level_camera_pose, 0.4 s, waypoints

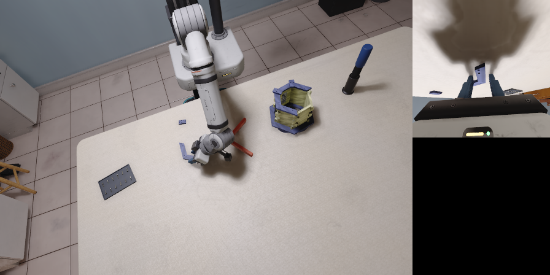R -217 917 467, -63 77 11, -25 -6 -97, 35. Base. Camera 937, -15 85 51, 98 17 0
R446729367437577511475494403035 B500500500

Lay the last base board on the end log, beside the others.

R446730367437577511475494403035
